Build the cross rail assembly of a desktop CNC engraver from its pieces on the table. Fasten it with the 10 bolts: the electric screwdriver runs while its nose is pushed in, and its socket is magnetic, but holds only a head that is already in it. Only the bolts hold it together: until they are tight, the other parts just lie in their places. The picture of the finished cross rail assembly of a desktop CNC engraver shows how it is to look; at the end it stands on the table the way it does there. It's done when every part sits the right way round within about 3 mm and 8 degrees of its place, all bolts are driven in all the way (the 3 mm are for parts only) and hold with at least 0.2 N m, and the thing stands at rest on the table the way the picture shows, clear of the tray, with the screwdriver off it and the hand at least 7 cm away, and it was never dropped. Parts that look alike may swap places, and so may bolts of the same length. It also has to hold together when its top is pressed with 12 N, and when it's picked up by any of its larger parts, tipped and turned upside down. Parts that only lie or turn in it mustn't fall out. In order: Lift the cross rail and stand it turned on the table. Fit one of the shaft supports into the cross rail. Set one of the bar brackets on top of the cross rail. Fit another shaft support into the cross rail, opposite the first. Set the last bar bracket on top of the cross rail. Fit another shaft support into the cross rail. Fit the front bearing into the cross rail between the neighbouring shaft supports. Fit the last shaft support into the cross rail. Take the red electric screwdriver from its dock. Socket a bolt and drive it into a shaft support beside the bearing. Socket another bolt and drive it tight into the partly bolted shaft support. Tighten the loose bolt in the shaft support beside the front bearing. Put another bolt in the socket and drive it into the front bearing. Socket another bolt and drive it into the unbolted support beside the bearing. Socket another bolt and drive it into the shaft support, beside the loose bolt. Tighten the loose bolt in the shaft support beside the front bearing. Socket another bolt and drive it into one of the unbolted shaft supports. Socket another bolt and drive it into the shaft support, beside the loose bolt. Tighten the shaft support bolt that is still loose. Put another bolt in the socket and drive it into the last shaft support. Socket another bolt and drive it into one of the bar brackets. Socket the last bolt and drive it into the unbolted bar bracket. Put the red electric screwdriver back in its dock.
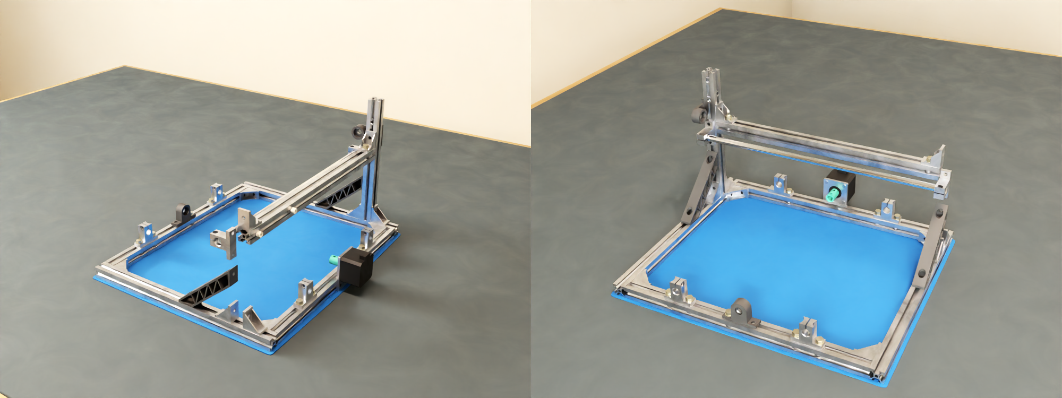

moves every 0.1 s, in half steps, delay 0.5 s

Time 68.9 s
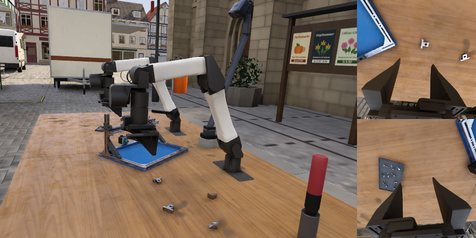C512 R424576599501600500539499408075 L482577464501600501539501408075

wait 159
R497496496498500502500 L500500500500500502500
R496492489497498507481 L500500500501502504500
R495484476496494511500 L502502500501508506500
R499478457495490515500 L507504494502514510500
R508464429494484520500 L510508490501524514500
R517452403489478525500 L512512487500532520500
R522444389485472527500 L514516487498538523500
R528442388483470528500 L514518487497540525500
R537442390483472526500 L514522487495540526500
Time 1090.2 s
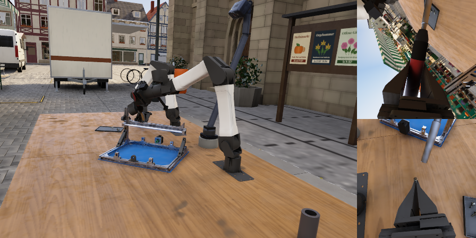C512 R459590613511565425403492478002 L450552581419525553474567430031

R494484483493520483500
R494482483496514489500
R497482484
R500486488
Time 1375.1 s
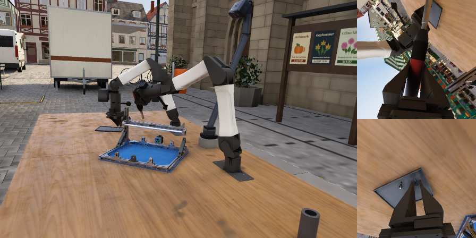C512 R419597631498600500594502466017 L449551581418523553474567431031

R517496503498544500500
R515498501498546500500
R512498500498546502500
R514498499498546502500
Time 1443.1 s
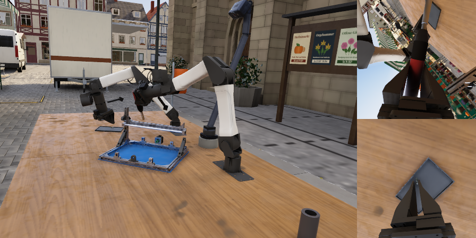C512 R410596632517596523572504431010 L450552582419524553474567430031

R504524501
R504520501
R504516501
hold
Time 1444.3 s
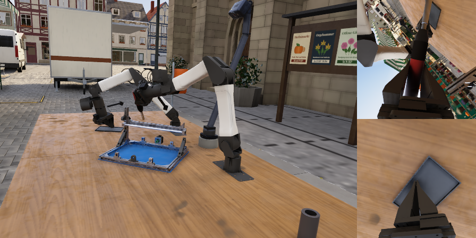C512 R410602633518596522570504429002 L450552582419524553474567430031

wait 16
R504510499
R500502498500502498500
R494492499500500500500
R492482500498500502500
R491476498
R496470493498498502500
R496466493500496502500
R497468495500492502500
R495472495501488504500
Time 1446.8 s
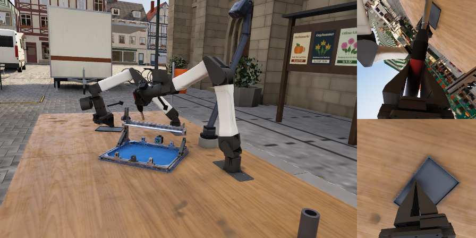C512 R409600633517596522570504429002 L450552582419524553474567430031

R493480493501482504500
R493486493501476504500
R490492492500468502500
R490496490500462502500
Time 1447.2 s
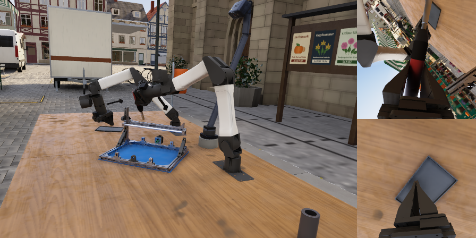C512 R409598632518596523571504430002 L450552582419524553474567430031

R485498489500458502500
R485496487501456504500
R483494485501456504500
R483494485503456504500
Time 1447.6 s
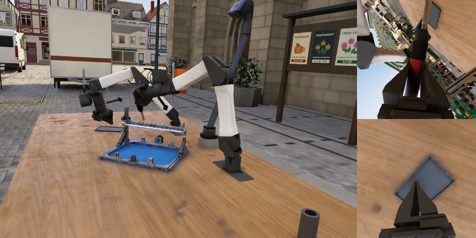C512 R408596631514596525579504439002 L450552582419524553474567430031

R481494486503456504500
R482498483505458503500
R485500485503464504500
R489506486502470502500
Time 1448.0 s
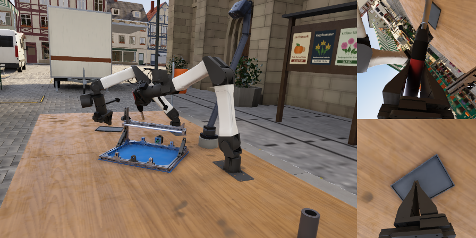C512 R406597629508596527592504460002 L450552582419524553474567430031

R494514493502480500500
R500518498504488497500
hold
hold
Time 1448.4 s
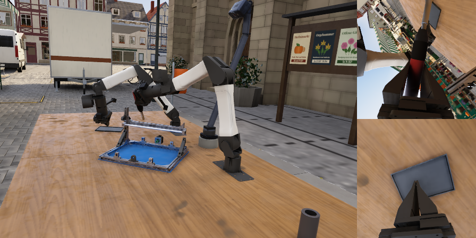C512 R403598626500596530598505483002 L450552582419524553474567430031

R502506498
hold
hold
hold
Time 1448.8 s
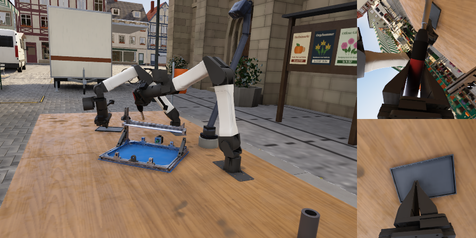C512 R402600625499595530600504491002 L450552582419524553474567430031

hold
hold
hold
hold
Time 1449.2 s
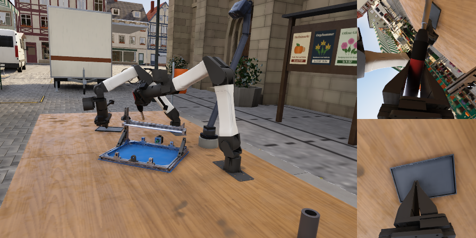C512 R403600625499595530600504491002 L450552582419524553474567430031

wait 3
R500504500500500500500
R502508500
R504516497
R504520497
R503516495
R501512496
hold
R502508498
R500502498500500500500
R498500498500500502514
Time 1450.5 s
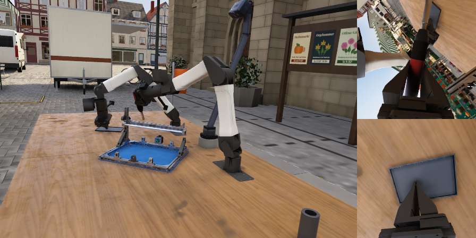C512 R403602625498595530600504491002 L450552582419524553474567430031

R498500498500500502512
hold
R500500498
hold
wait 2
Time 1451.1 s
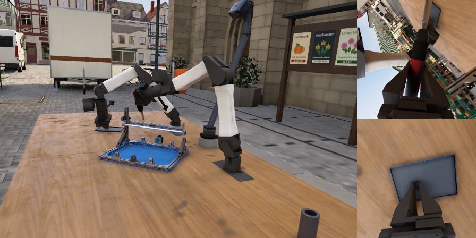C512 R402602625498595530600505491016 L450552582419524553474567430031

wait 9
R500498498
R498496498
R498490498
R497480496498500502500
R497470496499500504500
R497460496499502504500
R498456498497504507503
R496460501495510507500
R498470502495514507496
R503480504496520509500
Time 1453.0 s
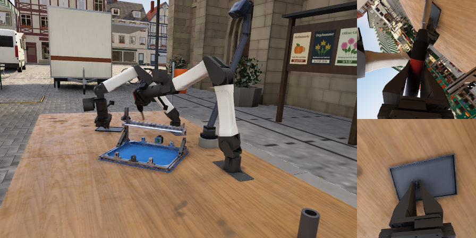C512 R403601625499595530600504491014 L450552582419524553474567430031

R508488509494528511500
R510492508494534511500
R514494507494540511500
R515494505494542511500
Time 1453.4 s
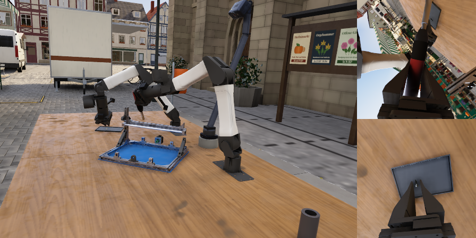C512 R403597625499596530599505487013 L450552582419524553474567430031

R515494503493544514500
R515494503493544514500
R515496503495546513500
R515496503494546511500
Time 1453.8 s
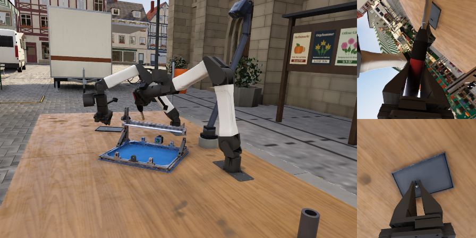C512 R405596626499596528595510470013 L450552582419524553474567430031

R515496501494546511500
R515496501492544512500
R512498500494544511500
R510496500494546511500
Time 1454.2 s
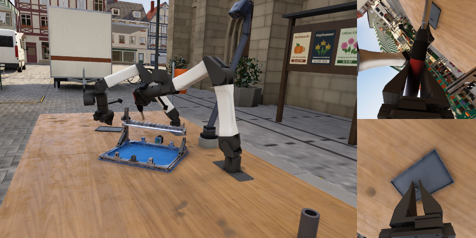C512 R407597627499597525583514447013 L450552582419524553474567430031

R508496498494546511500
R507494496494546511500
R507496496494544511500
R505496495494544511500
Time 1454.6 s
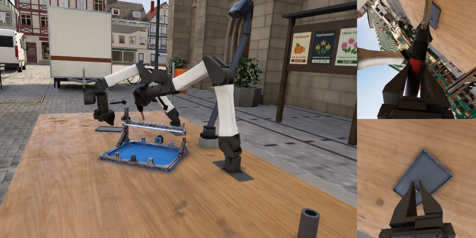C512 R409597627500597523566517427013 L450552582419524553474567430031

R505498497494546511500
R505498497494546511500
R503498495494546511500
R501496494494546511500
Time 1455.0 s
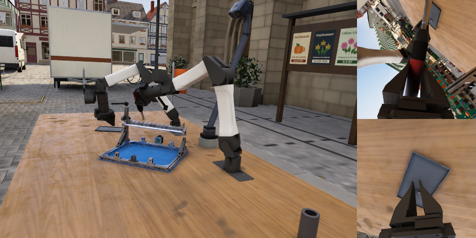C512 R411597627501598520543518412013 L450552582419524553474567430031

R499496494494546509500
R499496494494546509500
R497494495494546509500
R497492495494544509500
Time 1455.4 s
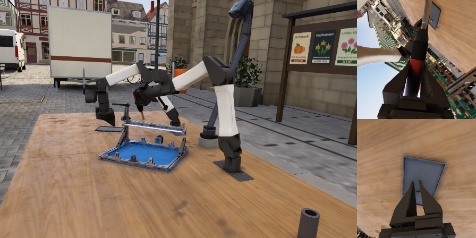C512 R412598626501598517518517403013 L450552582419524553474567430031

R495492495494546509500
R495494495496546509500
R495494495496546509500
R493494495496546509500
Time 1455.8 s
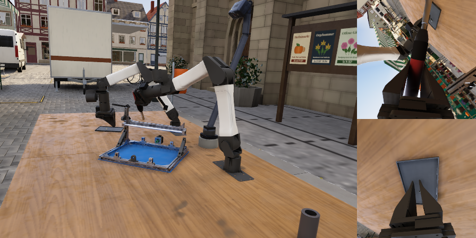C512 R412598625501599514491514401013 L450552582419524553474567430031

R491494496493546507500
R489492496493546507500
R489492496494546509500
R489490496496546509500
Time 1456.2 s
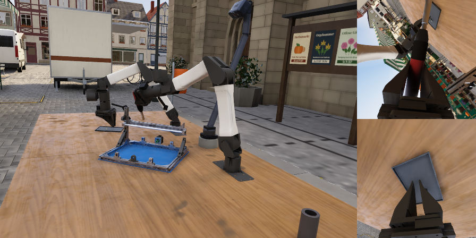C512 R411598624500599512465511407013 L450552582419524553474567430031

R489490498495546507500
R487490498493546507500
R486490501493546507500
R486490503493546507500
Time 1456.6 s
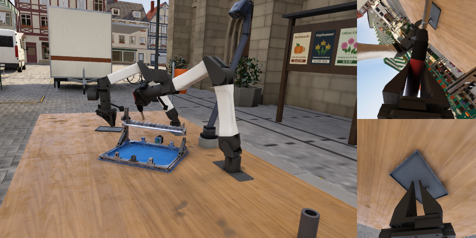C512 R410598623500600509442507419013 L450552582419524553474567430031

R486492503495546505500
R486492503495546505500
R484492503495546505500
R485490505493546506500
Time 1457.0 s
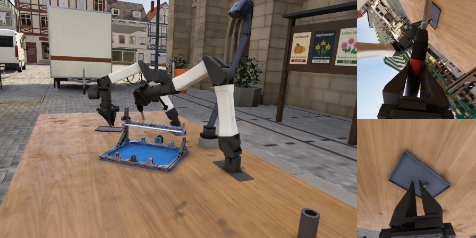C512 R408597623499600507422503437013 L450552582419524553474567430031

R483490507493546506500
R483488507493546506500
R481488508493546506500
R482488510495546505500
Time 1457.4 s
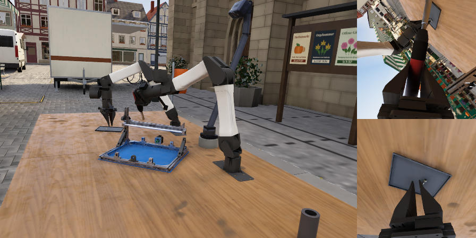C512 R405597623499600505409501460013 L450552582419524553474567430031

R484488509495542505500
R486490509495536505500
R489492506495526505500
R493492506496518503500
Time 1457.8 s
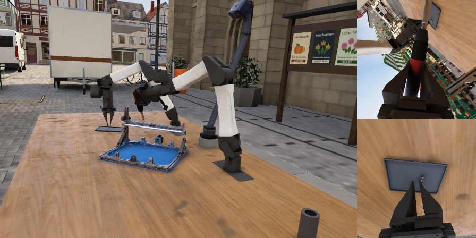C512 R403596624498600502402498482013 L450552582419524553474567430031

hold
hold
hold
hold
